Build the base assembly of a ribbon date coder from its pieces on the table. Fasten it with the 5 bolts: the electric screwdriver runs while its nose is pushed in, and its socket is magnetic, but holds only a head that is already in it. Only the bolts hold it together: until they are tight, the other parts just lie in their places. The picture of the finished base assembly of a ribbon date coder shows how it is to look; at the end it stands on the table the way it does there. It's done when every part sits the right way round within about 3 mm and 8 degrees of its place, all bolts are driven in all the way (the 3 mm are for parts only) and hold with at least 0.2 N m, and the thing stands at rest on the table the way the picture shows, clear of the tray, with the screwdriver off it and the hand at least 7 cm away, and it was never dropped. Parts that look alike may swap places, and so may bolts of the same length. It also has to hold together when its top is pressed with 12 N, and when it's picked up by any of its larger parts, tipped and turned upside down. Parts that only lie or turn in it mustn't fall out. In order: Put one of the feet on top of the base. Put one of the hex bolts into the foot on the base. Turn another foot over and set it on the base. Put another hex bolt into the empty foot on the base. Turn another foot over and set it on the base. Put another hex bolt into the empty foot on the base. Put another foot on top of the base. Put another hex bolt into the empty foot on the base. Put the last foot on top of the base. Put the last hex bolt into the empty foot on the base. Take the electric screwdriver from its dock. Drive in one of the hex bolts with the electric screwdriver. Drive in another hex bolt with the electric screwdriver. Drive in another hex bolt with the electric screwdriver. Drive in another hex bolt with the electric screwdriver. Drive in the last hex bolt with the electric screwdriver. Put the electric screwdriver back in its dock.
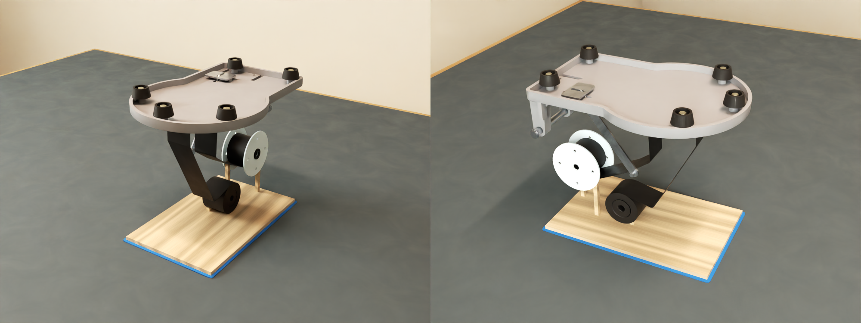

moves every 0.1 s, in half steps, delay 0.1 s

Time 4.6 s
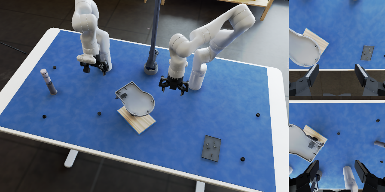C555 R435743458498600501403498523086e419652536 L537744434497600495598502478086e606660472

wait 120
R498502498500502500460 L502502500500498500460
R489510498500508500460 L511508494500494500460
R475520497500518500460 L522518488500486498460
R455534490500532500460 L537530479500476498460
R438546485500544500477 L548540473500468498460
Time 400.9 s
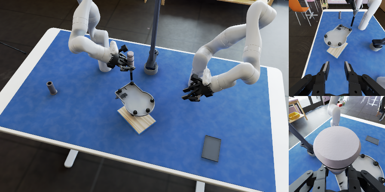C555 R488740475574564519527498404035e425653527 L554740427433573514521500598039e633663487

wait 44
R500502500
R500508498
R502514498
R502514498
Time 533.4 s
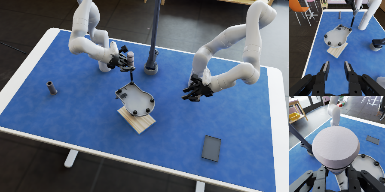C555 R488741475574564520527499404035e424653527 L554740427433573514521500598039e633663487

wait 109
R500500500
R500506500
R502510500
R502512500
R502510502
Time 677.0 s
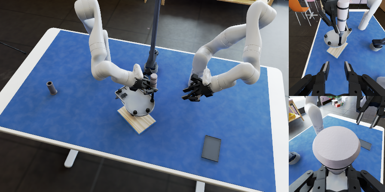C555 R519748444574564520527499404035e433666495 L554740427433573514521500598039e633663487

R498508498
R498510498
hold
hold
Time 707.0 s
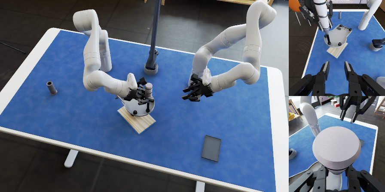C555 R513746427574564520527499404035e432674483 L554740427433573514521500598039e633663487

hold
R500510498
R500512498
hold
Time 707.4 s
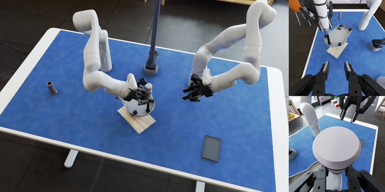C555 R513747427575564520527499404035e432675483 L554740427433573514521500598039e633663487

R500512500
hold
R498512500
hold
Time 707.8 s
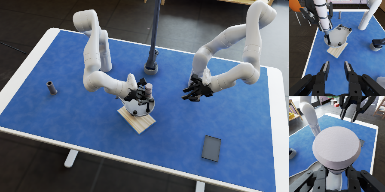C555 R513747427574564520527499404035e432675483 L554740427433573514521500598039e633663487

hold
R500510498
hold
hold
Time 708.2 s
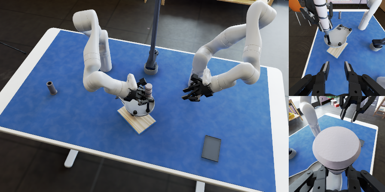C555 R513747427575564520527499404035e432675483 L554740427433573514521500598039e633663487

hold
R498512498
hold
R498514498
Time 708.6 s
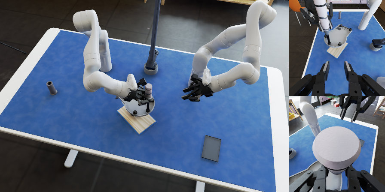C555 R513747427575564520527499404035e432675483 L554740427433573514521500598039e633663487

hold
R500514498
hold
R500514498
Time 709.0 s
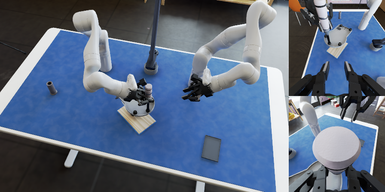C555 R513748427574564520527499404035e432675483 L554740427433573514521500598039e633663487

R498514498
hold
R498514498
hold
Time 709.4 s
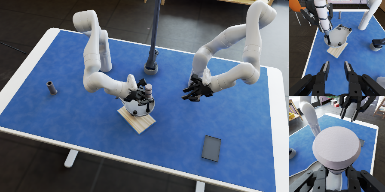C555 R513748427575564520527499404035e432675483 L554740427433573514521500598039e633663487

hold
R500514498
hold
hold
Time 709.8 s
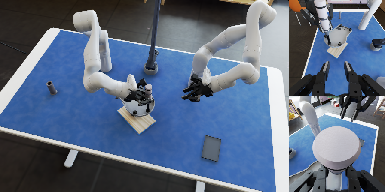C555 R513748427574564520527499404035e432675483 L554740427433573514521500598039e633663487

R498514498
hold
hold
hold
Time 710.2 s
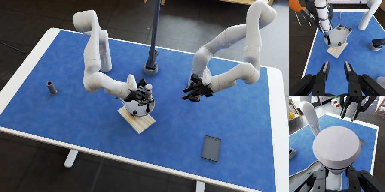C555 R513748427574564520528499404035e432675482 L554740427433573514521500598039e633663487

hold
hold
hold
Re491504496
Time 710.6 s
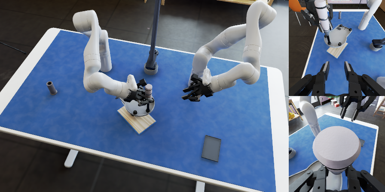C555 R513748427575564520527499404035e432675483 L554740427433573514521500598039e633663487

hold
hold
hold
hold
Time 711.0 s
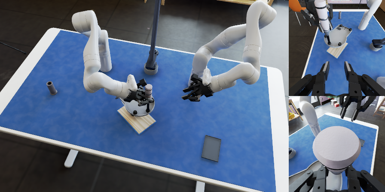C555 R513748427575564520527499404035e431675482 L554740427433573514521500598039e633663487

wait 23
R500510498
R500504500
R498498500
R494490499
R487482496
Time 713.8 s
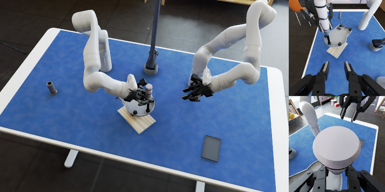C555 R513747427575564520527499404035e430675483 L554740427433573514521500598039e633663487

R473472495
R453464491
R442470486
R440480485
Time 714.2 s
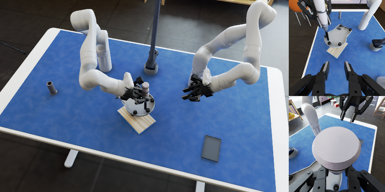C555 R507743426574564519526498404035e428674484 L554740427433573514521500598039e633663487

R444486486
R462492491
R479498496
R491502498
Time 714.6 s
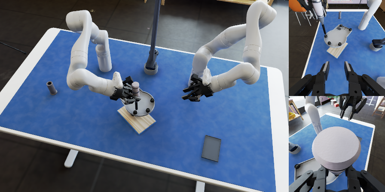C555 R496740423574564519526498404035e424675483 L554740427433573514521500598039e633663487

R497504496
hold
hold
hold
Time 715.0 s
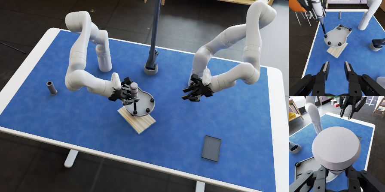C555 R495741423574564520527499404035e423676482 L554740427433573514521500598039e633663487

hold
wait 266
R498504502
R498508502
R498510500
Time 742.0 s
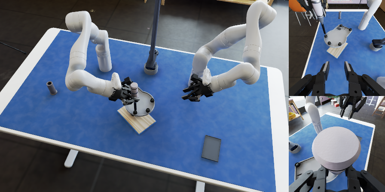C555 R495741423574564520527499404035e423676482 L554740427433573514521500598039e633663487

R498510500500500502500
R500510502
R500506502
hold
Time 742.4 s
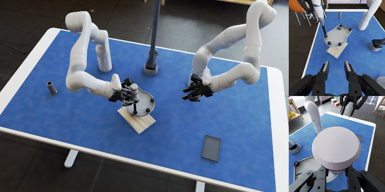C555 R495744423574564520527499404035e423676482 L554740427433573514521500598039e633663487

R498500498
hold
hold
R500500500
hold
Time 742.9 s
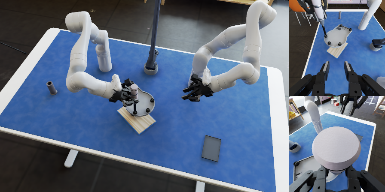C555 R495745423574564520527499404035e423676482 L554740427433573514521500598039e633663487

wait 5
R500500500
hold
R500502500
R498502498
R498502498
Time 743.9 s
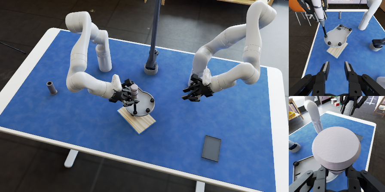C555 R495745423574564520527499404035e423676482 L554740427433573514521500598039e633663487

hold
hold
hold
hold
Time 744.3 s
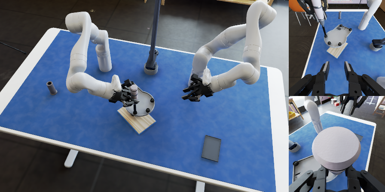C555 R495745423574564520527499404035e423676481 L554740427433573514521500598039e633663487

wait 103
R500498500
R500494500
hold
hold
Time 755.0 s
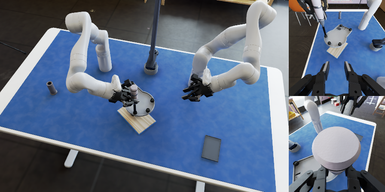C555 R495745423574564520527499404035e423676481 L554740427433573514521500598039e633663487

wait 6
R500498500
hold
hold
hold
R502500500
R502502500
R500502500
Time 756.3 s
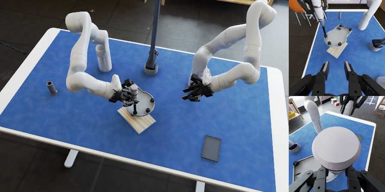C555 R495745423574565520527499404035e423676482 L554740427433573514521500598039e633663487

R498502500
R498502500
hold
hold
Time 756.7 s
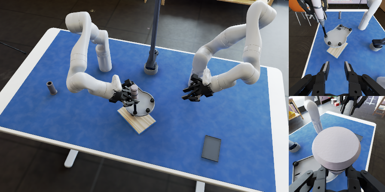C555 R495745423574564520527499404035e423676482 L554740427433573514521500598039e633663487

hold
R500502500
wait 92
R500498500
R500496500
hold
R500494500
hold
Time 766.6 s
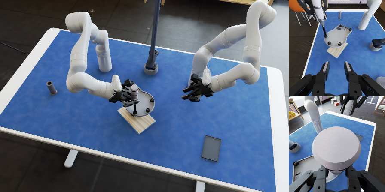C555 R495745423574565520527499404035e423676482 L554740427433573514521500598039e633663487

hold
R498496500
hold
hold
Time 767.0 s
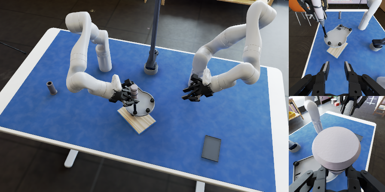C555 R495745423574565520527499404035e423676482 L554740427433573514521500598039e633663487

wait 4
R502500500
hold
R502502500
hold
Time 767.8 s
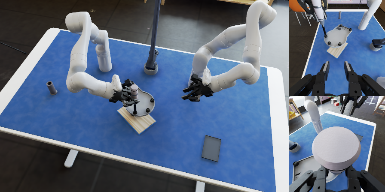C555 R495745423574565520527499404035e423676482 L554740427433573514521500598039e633663487

hold
R498500500
hold
hold
hold
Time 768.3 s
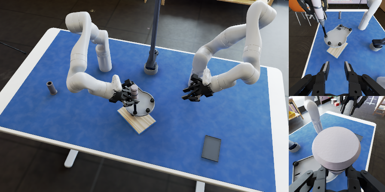C555 R495745423574564520527499404035e423676482 L554740427433573514521500598039e633663487

hold
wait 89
R500504500
R500508500
R500510500
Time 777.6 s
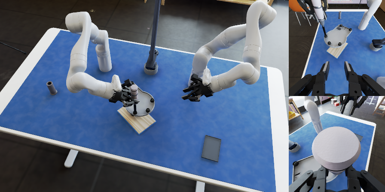C555 R495745423574564520527499404035e423676482 L554740427433573514521500598039e633663487

hold
R500510500
R500510500
R500512500
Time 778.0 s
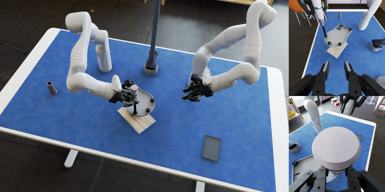C555 R495746423574565520527499404035e423676482 L554740427433573514521500598039e633663487

hold
hold
R500508500
R500510500
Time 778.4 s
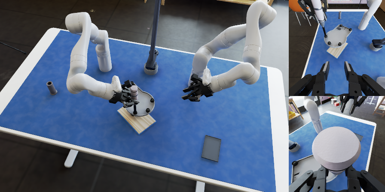C555 R495747423574564520527499404035e423676481 L554740427433573514521500598039e633663487

hold
R500510500
R500510500
hold
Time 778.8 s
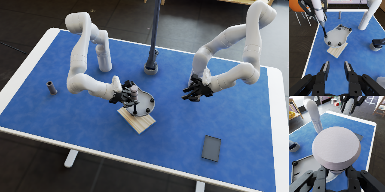C555 R495747423574564520527499404035e423676481 L554740427433573514521500598039e633663487

hold
hold
hold
hold
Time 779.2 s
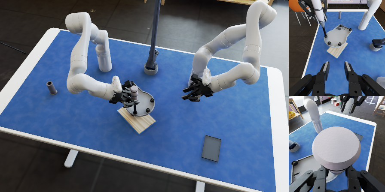C555 R495747423574564520527499404035e423676481 L554740427433573514521500598039e633663487

hold
hold
R500508500
R500510500
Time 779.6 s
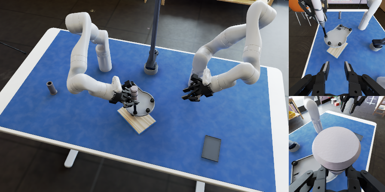C555 R495747423574564520527499404035e423677481 L554740427433573514521500598039e633663487

hold
R500510500
hold
R500510500
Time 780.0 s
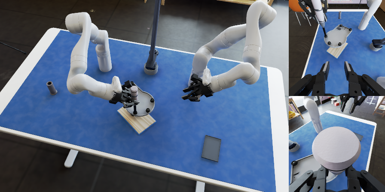C555 R495748423574564520527499404035e423677481 L554740427433573514521500598039e633663487

R500510500
hold
R500510500
R500512500
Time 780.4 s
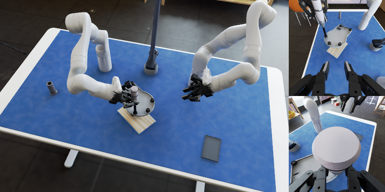C555 R495748423574564520527499404035e423677481 L554740427433573514521500598039e633663487

hold
hold
hold
R500512500
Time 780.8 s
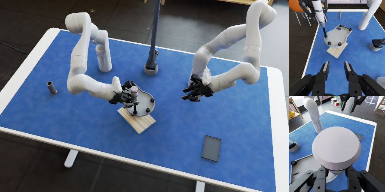C555 R495748423574564520527499404035e423677481 L554740427433573514521500598039e633663487

hold
hold
hold
hold
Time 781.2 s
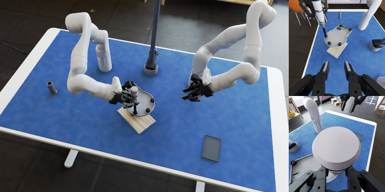C555 R495748423574564520527498404035e423677481 L554740427433573514521500598039e633663487

hold
hold
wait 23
R500506498
R500500498
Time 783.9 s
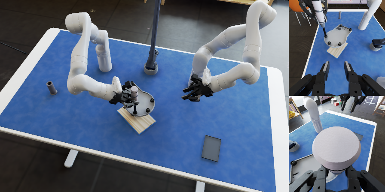C555 R495748423574564520527498404035e423677481 L554740427433573514521500598039e633663487

R500494500
R497486505
R490476514
R479466530
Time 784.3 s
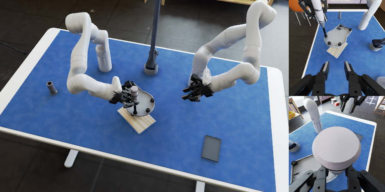C555 R495748423574564519527498404035e423676481 L554740427433573514521500598039e633663487

R467462551
R459472563
R449478575
R447482583
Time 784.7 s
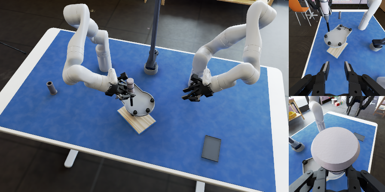C555 R489742433574565519526499404035e420669491 L554740427433573514521500598039e634663487

R445488586
R446492581
R453496572
R463500560
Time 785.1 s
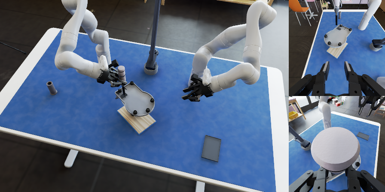C555 R477739450574564519526498403035e417661507 L554740427433573514521500598039e634663487

R473504542
R486506523
R496504509
R498502502
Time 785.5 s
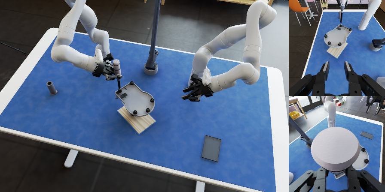C555 R471740460574564519526499404035e416658514 L554740427433573514521500598039e634663487

hold
R500500500
hold
hold
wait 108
